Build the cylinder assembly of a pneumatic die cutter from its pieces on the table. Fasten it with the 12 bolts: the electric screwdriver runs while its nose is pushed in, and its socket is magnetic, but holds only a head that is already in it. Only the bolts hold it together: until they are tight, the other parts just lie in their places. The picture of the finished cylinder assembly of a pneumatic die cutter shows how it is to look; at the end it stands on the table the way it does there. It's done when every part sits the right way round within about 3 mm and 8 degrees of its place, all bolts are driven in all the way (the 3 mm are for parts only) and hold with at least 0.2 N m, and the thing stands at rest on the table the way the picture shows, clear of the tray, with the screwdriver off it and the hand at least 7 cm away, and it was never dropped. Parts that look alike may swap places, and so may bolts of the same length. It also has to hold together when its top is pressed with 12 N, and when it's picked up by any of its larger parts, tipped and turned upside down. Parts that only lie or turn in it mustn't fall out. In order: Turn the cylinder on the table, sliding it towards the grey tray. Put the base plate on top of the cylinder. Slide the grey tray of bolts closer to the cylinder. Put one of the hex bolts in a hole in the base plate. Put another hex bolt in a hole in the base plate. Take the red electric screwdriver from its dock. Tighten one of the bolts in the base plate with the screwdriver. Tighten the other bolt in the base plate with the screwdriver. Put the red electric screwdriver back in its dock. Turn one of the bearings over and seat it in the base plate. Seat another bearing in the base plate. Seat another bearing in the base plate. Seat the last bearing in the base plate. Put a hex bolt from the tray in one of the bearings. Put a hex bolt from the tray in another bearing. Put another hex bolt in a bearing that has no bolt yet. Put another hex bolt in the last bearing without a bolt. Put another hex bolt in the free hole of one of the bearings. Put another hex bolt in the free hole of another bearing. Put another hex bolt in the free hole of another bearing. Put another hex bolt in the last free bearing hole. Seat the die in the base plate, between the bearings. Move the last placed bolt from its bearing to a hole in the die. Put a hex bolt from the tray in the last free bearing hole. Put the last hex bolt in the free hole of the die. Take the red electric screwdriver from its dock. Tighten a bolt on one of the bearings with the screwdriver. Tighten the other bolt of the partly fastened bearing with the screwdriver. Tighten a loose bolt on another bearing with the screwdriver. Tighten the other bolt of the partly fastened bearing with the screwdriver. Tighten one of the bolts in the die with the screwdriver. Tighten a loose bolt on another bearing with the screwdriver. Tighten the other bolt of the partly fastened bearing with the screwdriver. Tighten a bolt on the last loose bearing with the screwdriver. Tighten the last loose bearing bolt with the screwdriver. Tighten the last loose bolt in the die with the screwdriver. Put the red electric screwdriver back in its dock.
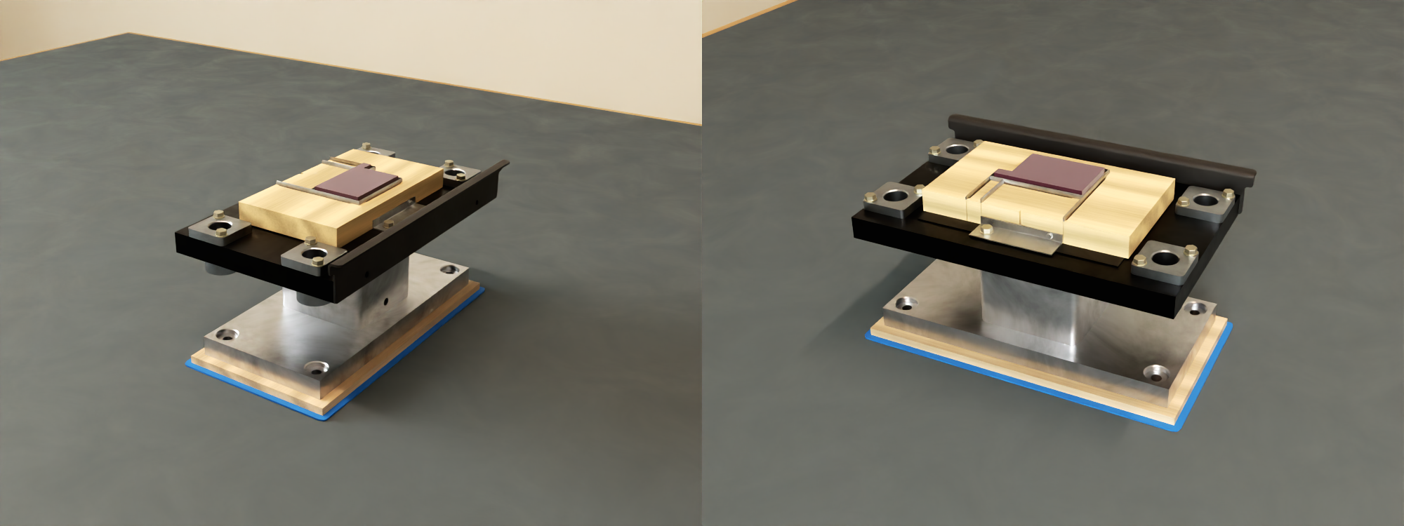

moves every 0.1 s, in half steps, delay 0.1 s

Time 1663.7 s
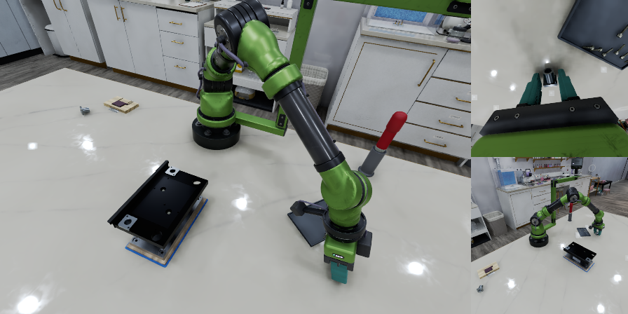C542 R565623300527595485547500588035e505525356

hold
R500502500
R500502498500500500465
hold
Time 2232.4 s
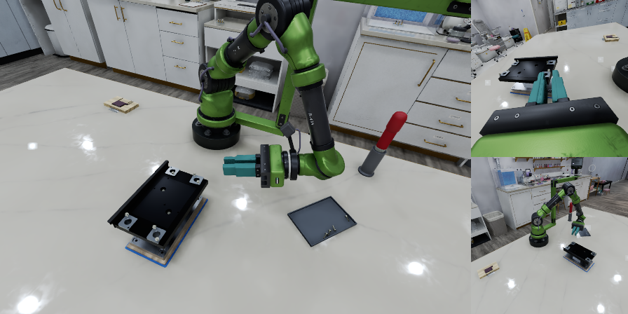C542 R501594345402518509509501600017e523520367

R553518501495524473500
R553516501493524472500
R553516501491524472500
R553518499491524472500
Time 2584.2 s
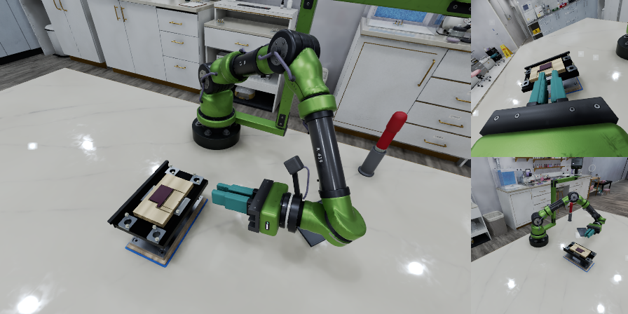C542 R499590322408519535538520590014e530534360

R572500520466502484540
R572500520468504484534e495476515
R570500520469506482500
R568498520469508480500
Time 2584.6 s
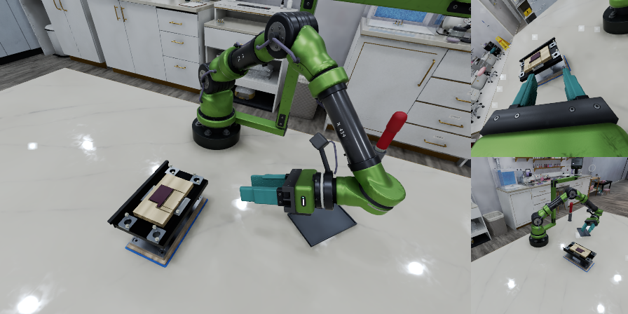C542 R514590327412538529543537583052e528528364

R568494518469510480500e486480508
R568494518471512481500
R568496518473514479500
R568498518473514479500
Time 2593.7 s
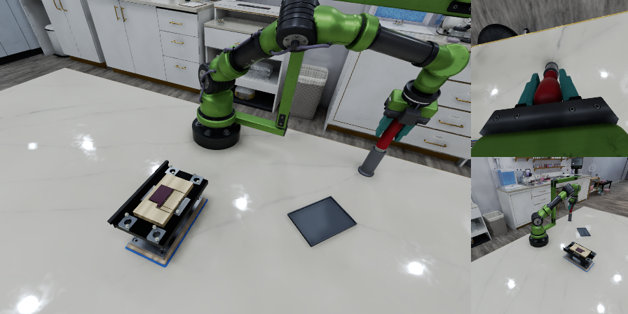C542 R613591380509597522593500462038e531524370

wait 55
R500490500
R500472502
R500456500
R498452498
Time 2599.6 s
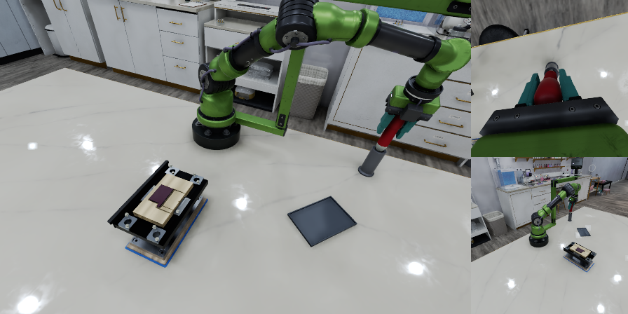C542 R613587381509597522593500462038e531523370

R499460496502500498500e494496501
R499472496504500499500
R499482494507500497500
R499480492509500495500
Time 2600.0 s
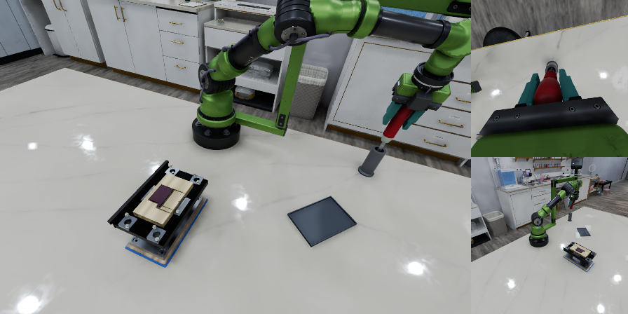C542 R613580380510597524593500462038e530522371

R498478489509500495500
R495476491509500497500
R495474493507500497500
R495472491507500497500
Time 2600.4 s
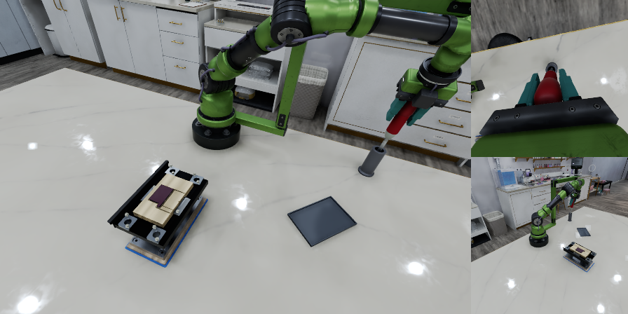C542 R612575378512594531593500462038e528522370

R494466487511500498500
R493460483515500494500
R489462472513500494500
R482470450507500497500
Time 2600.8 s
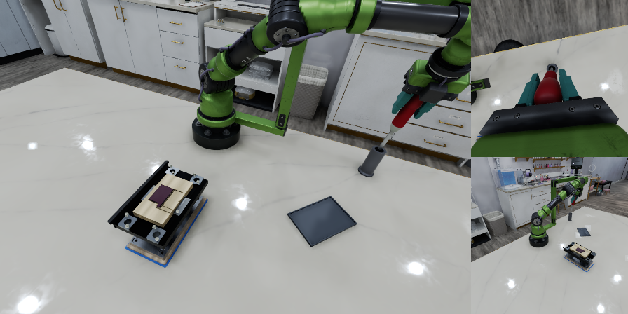C542 R611568375516591539593500462038e526522368

R471478432502504500500
R459484418500514502500
R450486414500522502500e459496479
R442490413497528504500
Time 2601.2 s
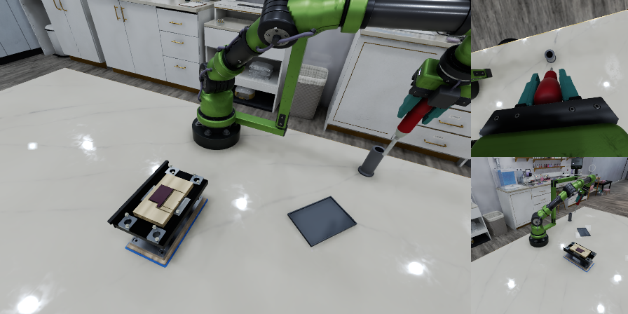C542 R604564359518590539590501456038e523522366

R437492416497532506500
R433494419497532506500
R428496421497530504500
R424496422497528504500e449492491
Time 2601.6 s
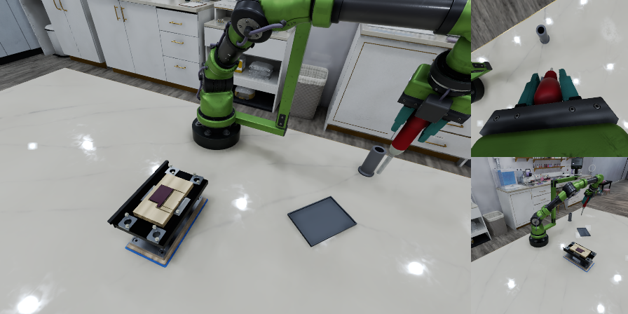C542 R590562341524592532577502436038e511519363

R421494426499526504500
R418494431499526504500
R415494437497526504500
R409496440497524506500
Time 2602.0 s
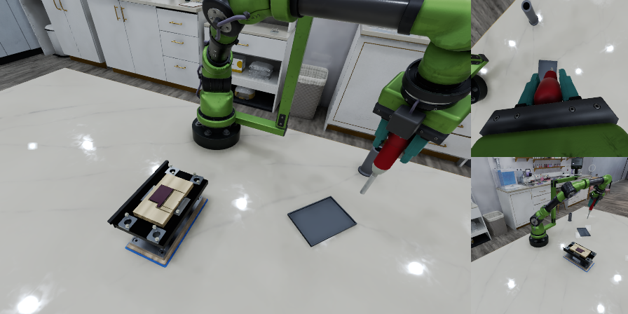C542 R575561327527592527564503423038e500517362

R406498445499524506500
R407498450499524504500
R407496452497524504500e452494508
R403494453497524504500
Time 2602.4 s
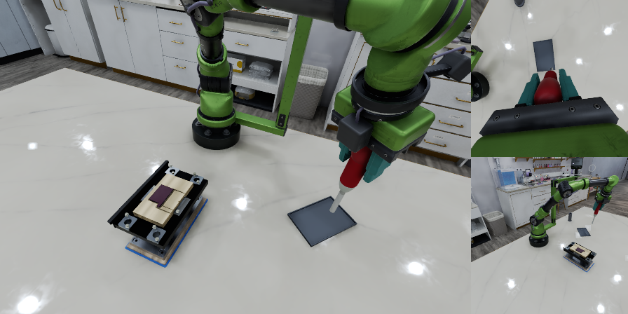C542 R552561313529594520547504412038e490514364

R400496458499524504500
R397498464499522504500
R396498468497522504500
R393498472497524504500
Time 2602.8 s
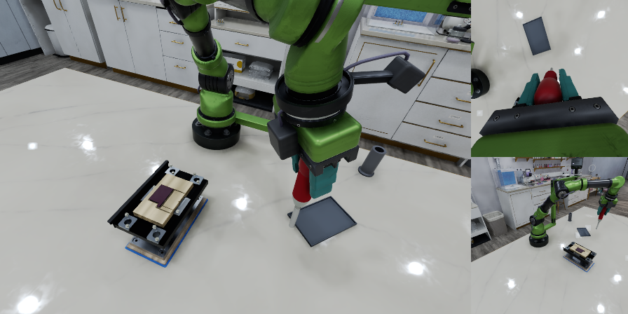C542 R530561305529595513530504405038e480513366

R392496477497526504500
R393496484499526504500e462494522
R394494490499526504500
R393494496497526506500
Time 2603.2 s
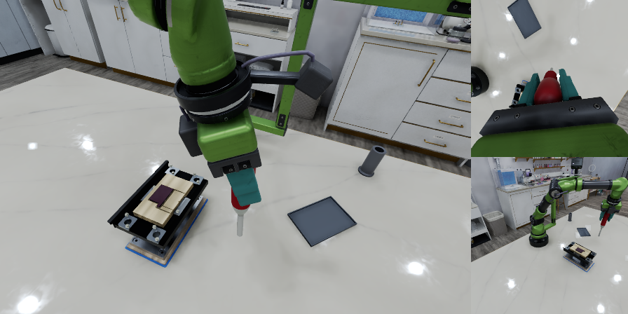C542 R506560300529596506511503401038e472511371

R394496500497526506500
R397496507499528504500
R403500512499528504500e474490532
R415508512497526504500
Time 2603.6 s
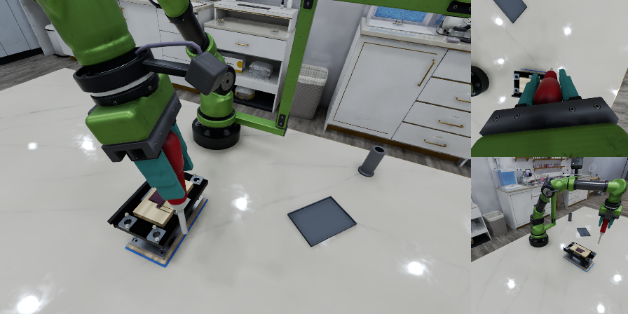C542 R486559300527596500493502400038e466508378

R439516510497518504500
R469520505500510502500
R489518502
R496512499
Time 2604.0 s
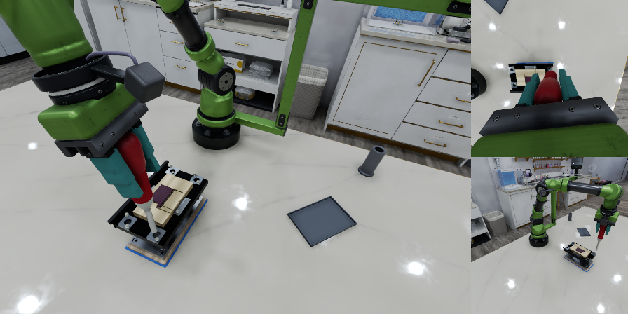C542 R472563302524597495479500402038e462507383

R500506498
R500502498
hold
hold
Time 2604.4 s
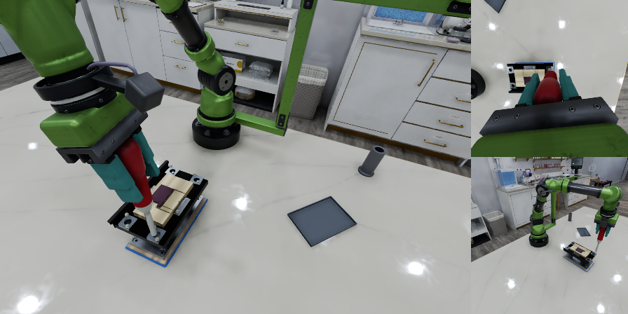C542 R472565302524597495479500402038e462507383

hold
hold
hold
hold
hold
R500500500
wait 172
R500500500
R502508498
R504512499
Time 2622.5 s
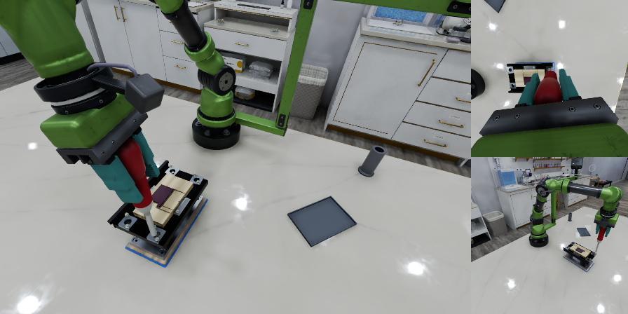C542 R472565302524597495479500402038e462507383

R504508499
hold
R500500500
hold
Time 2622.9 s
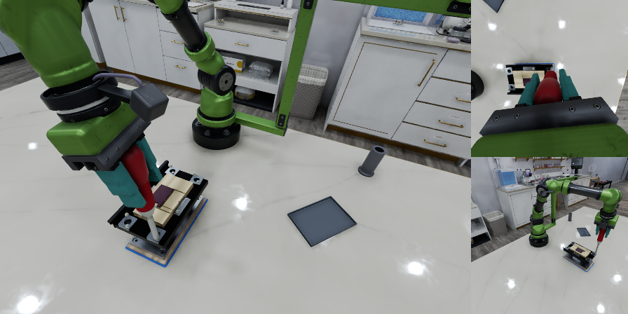C542 R473567302524597495479500402038e462508383

hold
R500498500
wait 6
R500502500
R500508500
R500512500
R500512500
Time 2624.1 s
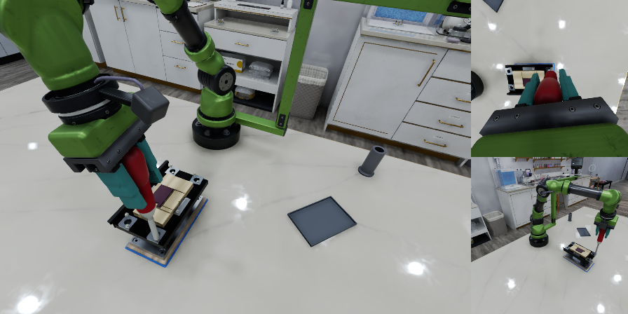C542 R473568302524597495479500402038e462508383

R500512500
R498510500
hold
R500508500
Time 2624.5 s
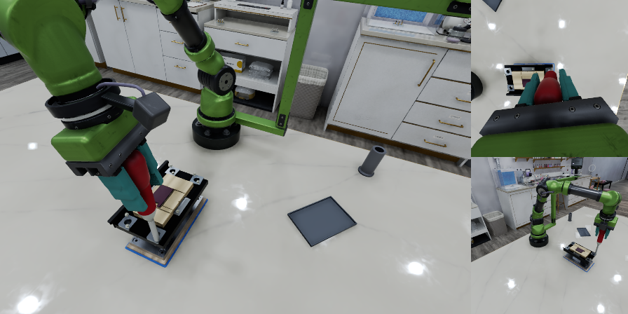C542 R473569302524597495479500402038e462508382

R500510500
hold
hold
R500510500
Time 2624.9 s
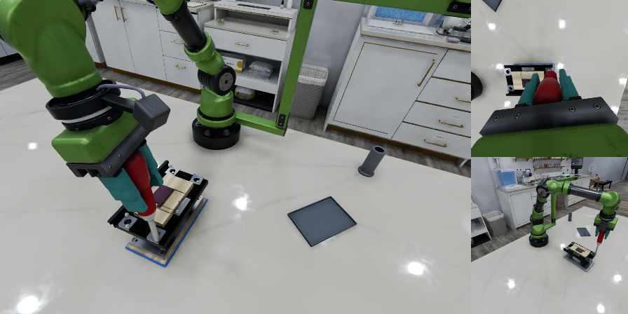C542 R473570302524597495479500402038e462508382

hold
R500510500
hold
R500510500
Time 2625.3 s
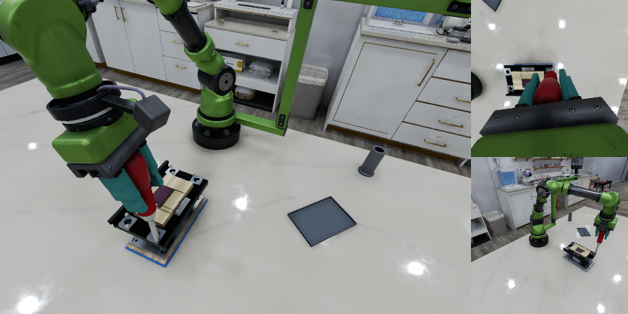C542 R473570302524597495479500402038e462508382

hold
R500512500
hold
hold
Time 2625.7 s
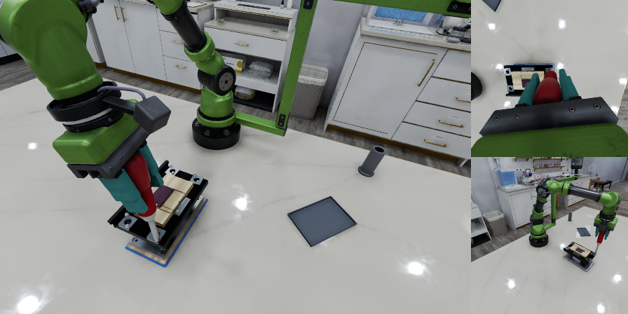C542 R473570302524597495479500402038e462508382

hold
hold
hold
Re558482494
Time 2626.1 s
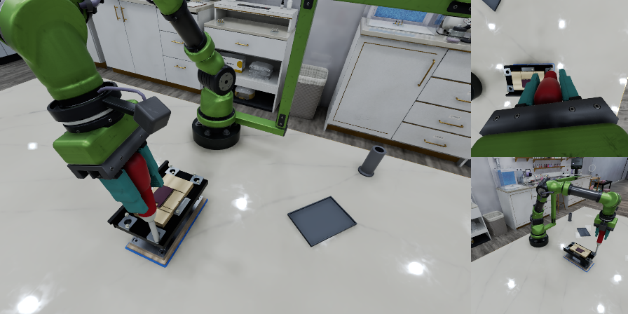C542 R473570302524597495479500402038e462508382

hold
hold
hold
R500510500
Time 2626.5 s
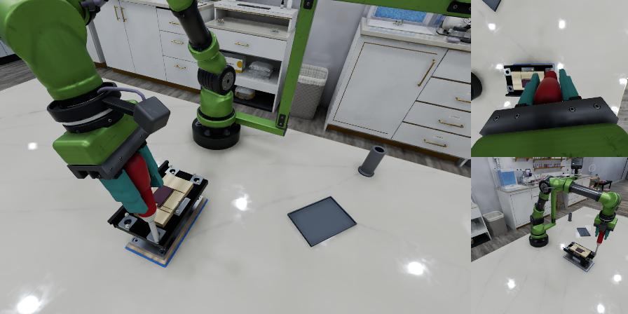C542 R473570302524597495479500402038e469505381

hold
R500512500
hold
hold
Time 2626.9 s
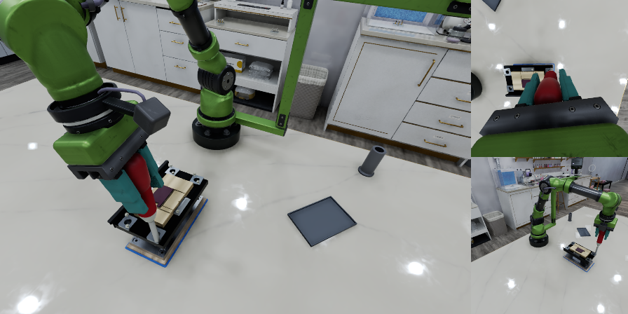C542 R473570302524597495479500402038e469505381

hold
hold
hold
hold
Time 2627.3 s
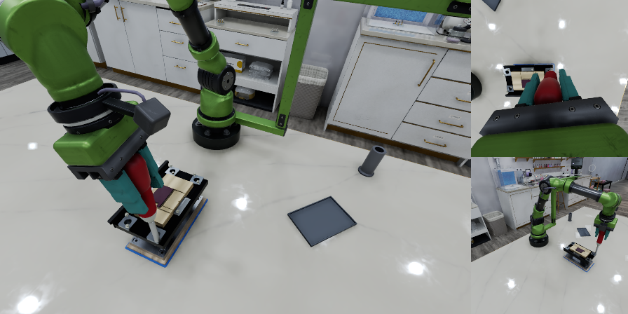C542 R473571302524597495479500402038e469505381

hold
R500512500
hold
hold
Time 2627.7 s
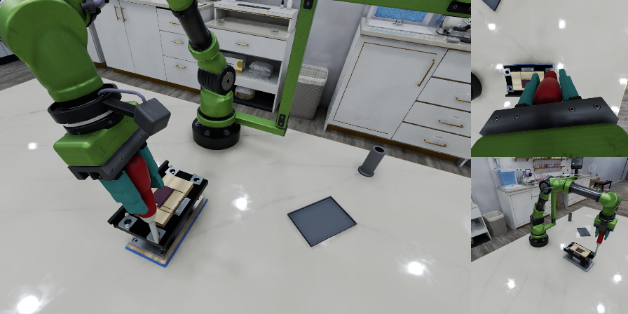C542 R473571302524597495479500402038e469505381

hold
hold
hold
hold
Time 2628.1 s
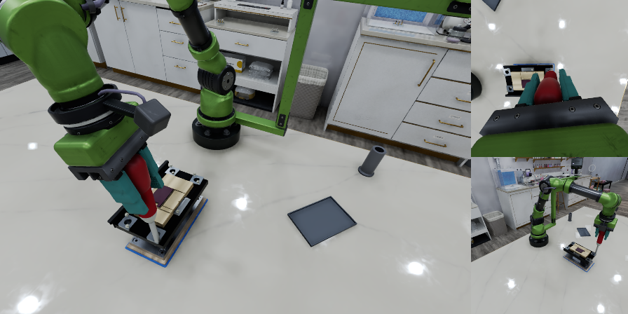C542 R473571302524597495479500402038e469505381

hold
hold
hold
R500512500
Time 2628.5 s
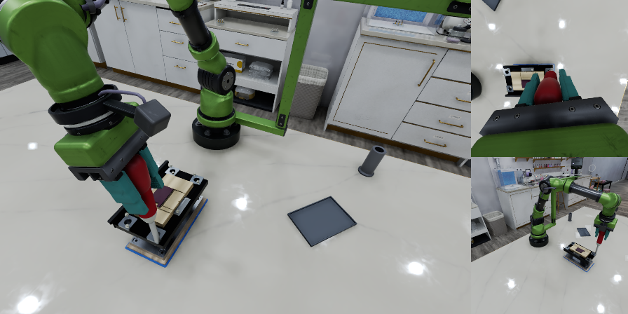C542 R473571302524597495479500402038e469505381

hold
hold
R500510502
hold
